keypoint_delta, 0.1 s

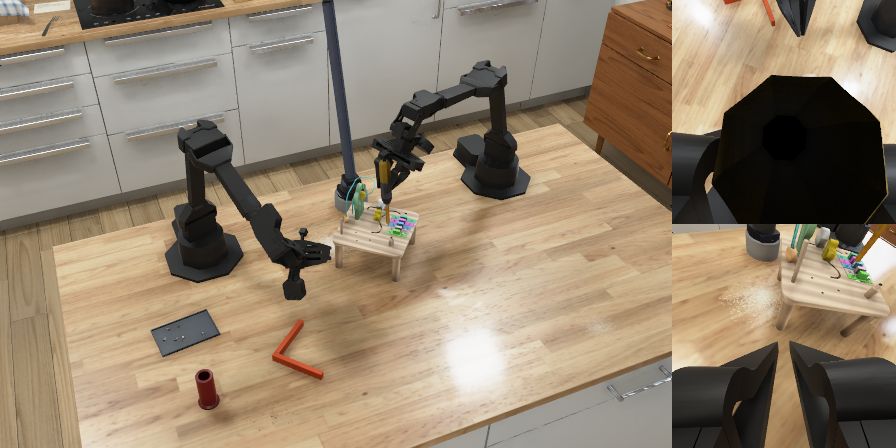R -64 1191 1355, 40 66 64, 92 -26 -30, 10. L 110 1060 1469, -32 91 -27, -65 0 76, 28. Camera 1310, -1 63 78, 100 1 0

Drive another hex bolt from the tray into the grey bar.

R464495487494523476495521480 L499505501506502495501501504
